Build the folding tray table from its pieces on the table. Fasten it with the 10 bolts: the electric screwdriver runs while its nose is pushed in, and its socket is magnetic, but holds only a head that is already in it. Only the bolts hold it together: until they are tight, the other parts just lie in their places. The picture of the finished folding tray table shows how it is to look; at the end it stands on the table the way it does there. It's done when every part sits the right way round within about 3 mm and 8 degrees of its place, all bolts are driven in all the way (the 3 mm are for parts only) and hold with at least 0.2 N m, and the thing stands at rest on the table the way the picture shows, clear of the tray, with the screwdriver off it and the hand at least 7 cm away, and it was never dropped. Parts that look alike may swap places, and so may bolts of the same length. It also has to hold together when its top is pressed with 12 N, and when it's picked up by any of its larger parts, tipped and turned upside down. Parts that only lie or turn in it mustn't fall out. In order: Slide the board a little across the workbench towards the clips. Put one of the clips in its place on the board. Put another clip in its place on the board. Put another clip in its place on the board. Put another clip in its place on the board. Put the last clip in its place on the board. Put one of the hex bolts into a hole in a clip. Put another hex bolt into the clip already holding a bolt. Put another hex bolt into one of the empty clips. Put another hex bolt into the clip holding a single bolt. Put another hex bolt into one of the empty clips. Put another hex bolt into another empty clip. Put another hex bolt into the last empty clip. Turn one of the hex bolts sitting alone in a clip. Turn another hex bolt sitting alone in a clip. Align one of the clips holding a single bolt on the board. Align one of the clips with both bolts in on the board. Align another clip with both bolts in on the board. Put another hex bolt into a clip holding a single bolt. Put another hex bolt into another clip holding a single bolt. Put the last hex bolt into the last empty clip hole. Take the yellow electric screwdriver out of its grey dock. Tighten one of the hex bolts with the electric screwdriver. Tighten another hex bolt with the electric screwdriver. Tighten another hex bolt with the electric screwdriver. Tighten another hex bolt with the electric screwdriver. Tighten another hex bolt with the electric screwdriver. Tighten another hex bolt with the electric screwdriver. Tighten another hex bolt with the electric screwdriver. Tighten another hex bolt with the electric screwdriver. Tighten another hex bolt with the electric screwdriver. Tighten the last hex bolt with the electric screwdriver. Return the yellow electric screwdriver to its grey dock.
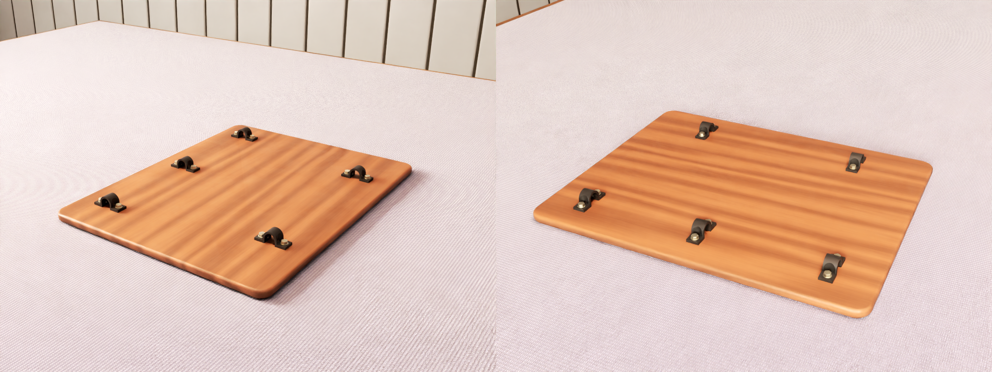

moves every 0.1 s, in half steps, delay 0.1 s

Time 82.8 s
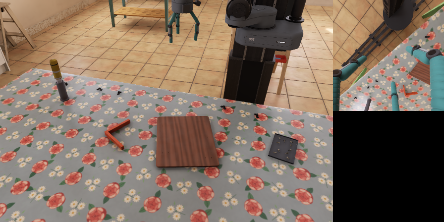C537 R518623561500600500595500470128e563512550

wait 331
R500502500
R500510500e500510500
R500524500e500524500
R500536500e502538501
R500546500e503548499
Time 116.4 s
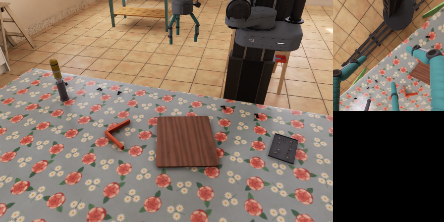C537 R518628561500600500595500470128e562516551

R500554500e503556499
R500560500e502564501
R500566500e506572502
R500570500e510580503
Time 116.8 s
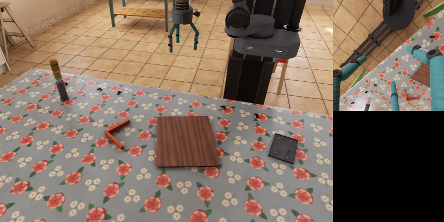C537 R518641561500600500595500470128e561528550

R501568498e517584507
R501564498e523584514
R500558500e525578520
R500548500e525564529
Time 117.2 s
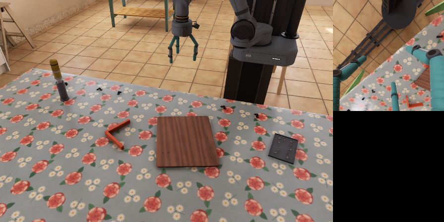C537 R518654561500600499595500470128e560542546

R498538499e523550533
R498526499e523540533
R498514499e524530531
Re521524526
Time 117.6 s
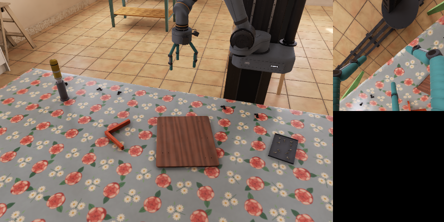C537 R518661561499600501595501470128e561548548

hold
hold
hold
hold
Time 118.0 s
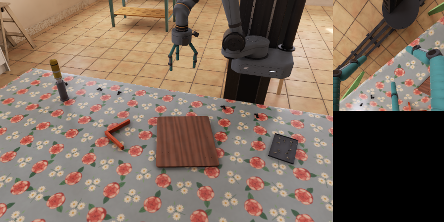C537 R518661561500600501595500470128e563550550

hold
hold
hold
B500494500
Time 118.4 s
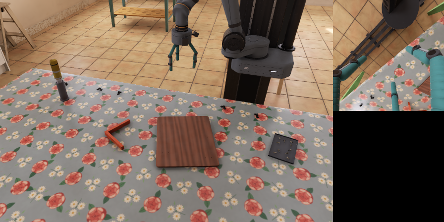C537 R518661561500600500595500470128e563550550

B500481500
B500467500
B500455501
R497502501 B500446501
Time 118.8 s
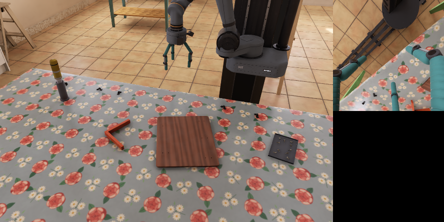C537 R504661566500600501595500470128e551550554

B501440501
B501438500
B500440500
B500446501
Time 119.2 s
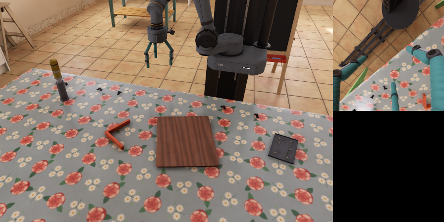C537 R481662573500600500595500470128e526550562

B500455501
B500467501
B500480500
hold
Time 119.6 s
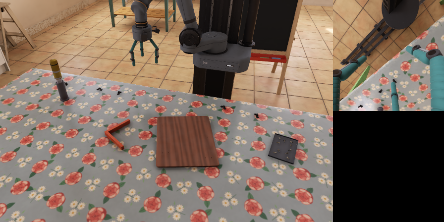C537 R466662577501600500596500471128e511550567

hold
hold
hold
hold
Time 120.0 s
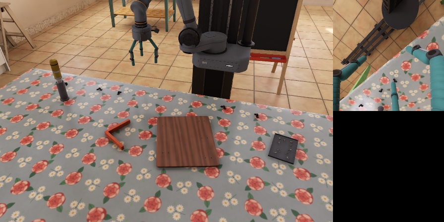C537 R467661577500600500596500471128e511550566

hold
hold
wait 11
R501500496500500500460
R505502483498498499460
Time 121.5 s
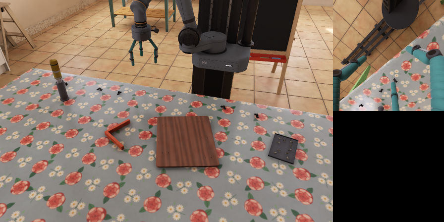C537 R467661577500600500596500470128e511550566

R510502468498496499460
R514502450497492501460
R519502435496490501460
R523504419494488500466
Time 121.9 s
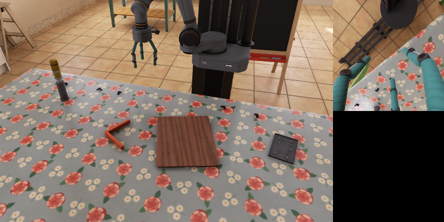C537 R470662567500600498597500475095e514549562

R525508407494486500500
R529508402494486500500
R531508403494486500500
R531504403491488501500
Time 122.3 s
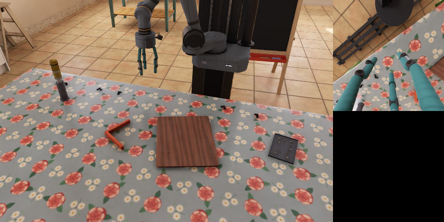C537 R475663549500600495599499484070e519549554

R531502403491488501500
R533502403493486502500
R533504403493486502500
R529502400491486501500
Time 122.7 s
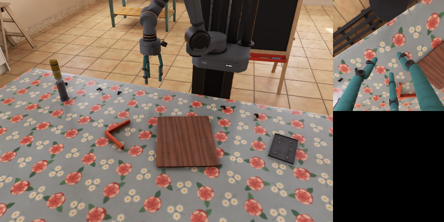C537 R483664525499599490600500495070e523549546

R527502400491486501500
R526506399491486501500
R527508402491486501500
R525508401493486502500
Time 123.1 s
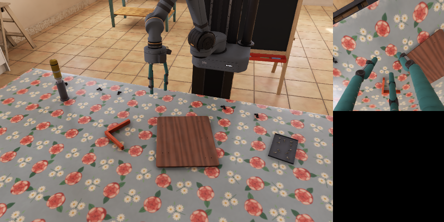C537 R488665506500599485600501505070e525551537

R525508401492486504500
R530510398491486503500
R532510397491488503500
R529510396491488501500
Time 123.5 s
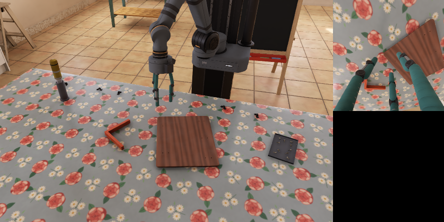C537 R496668482500598480599503516070e526554525

R525508395491486503500
R522508396491486503500
R524506398492486504500
R526504399492488504500
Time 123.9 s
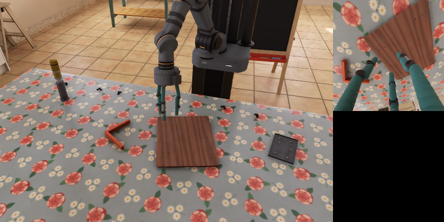C537 R501670462500597476597506524070e527559513

R527502400490488505500
R529504402490486505500
R529506400491486503500
R528506398492488504500
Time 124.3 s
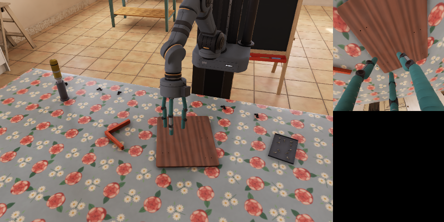C537 R508671438501596471593510535070e530566502

R528504398492488506500
R529504400490486505500
R529508402490486505500
R524514403492488506500
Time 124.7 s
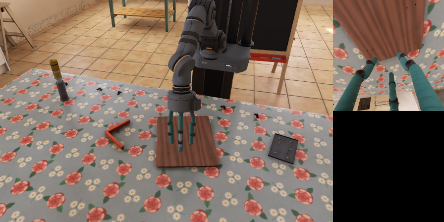C537 R515672417500594467589515543070e534576490

R520520410492490506500
R511534438492492504500
R502548467
R496550486496498501500
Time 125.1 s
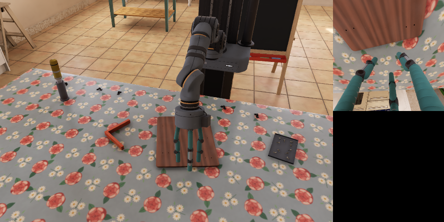C537 R519678404500593464586518548070e535588482

R495544494
R496534501
R497524501
hold
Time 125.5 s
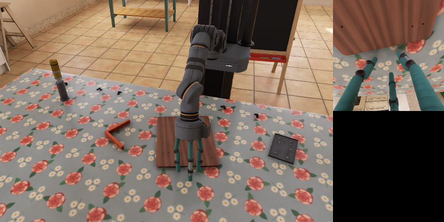C537 R519687402500593463586519548070e534592480

hold
R500500500
hold
hold
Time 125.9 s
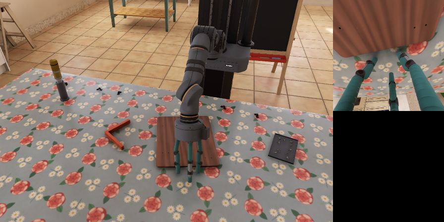C537 R519688403500593462586519548070e534592480

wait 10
R499500504
R500500513
R500498521
R499498525
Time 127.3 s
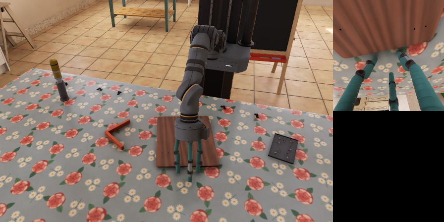C537 R519688404500593462586519548070e534590481

R497500524
R497502524
R499502525
R500504527
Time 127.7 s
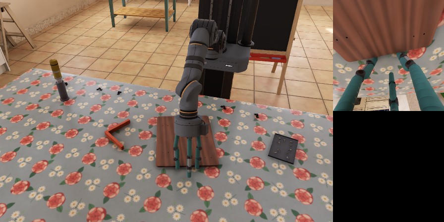C537 R519688409500592462586520548069e534585484

R499504529
R501502536
R502502540
R499502542
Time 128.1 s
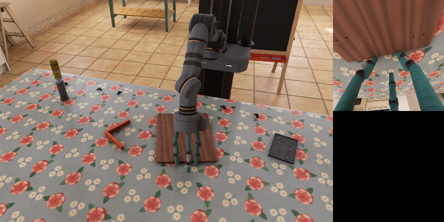C537 R519688416500592462586520548069e533581487

R498502539
R498502533
R500502525
hold
